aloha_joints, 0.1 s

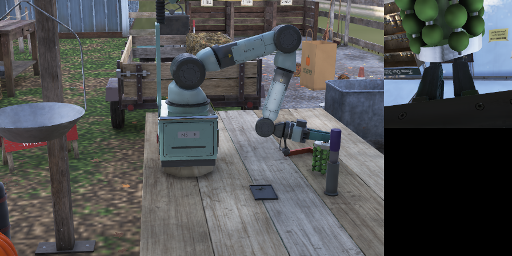R joints -3 67 -6 131 15 -99 9, 499 -98 141, 96 -25 -12, 25 97 -1, 18. Camera -119 -1804 694, 7 96 -28, 100 -8 0
[-0.059, 1.174, -0.098, 2.291, 0.264, -1.736, 0.153, 0.19]

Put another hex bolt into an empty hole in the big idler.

[-0.046, 1.076, -0.121, 2.360, 0.216, -1.637, 0.151, 0.54]
